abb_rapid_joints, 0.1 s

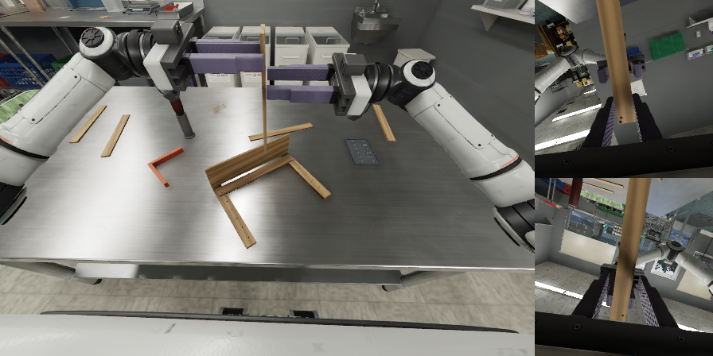R joints 61 38 -48 90 139 -54 107, 511 3 333, 0 100 -1, -98 0 -17, 50. L joints 66 43 -48 91 144 -56 109, 502 30 379, 0 -100 0, 99 0 17, 30. Torso joints 281. Base. Head 2 51. Camera 146 3 485, 63 2 -78, 3 -100 0
T_ROB_R: MoveAbsJ [60.7,37.6,-47.8,90.0,138.6,-54.1,107.0], vmax, fine, tool0;
T_ROB_R: g_MoveTo 50.0;
T_ROB_L: MoveAbsJ [66.2,43.1,-48.4,91.0,144.4,-56.0,109.4], vmax, fine, tool0;
T_ROB_L: g_MoveTo 29.9;
Set_torso [281.5];
Set_base [0.0,0.0,0.0];
Set_head [1.8,50.8];

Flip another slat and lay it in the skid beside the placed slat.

T_ROB_R: MoveAbsJ [60.8,37.5,-47.9,90.2,138.4,-53.8,107.2], vmax, fine, tool0;
T_ROB_L: g_MoveTo 20.1;
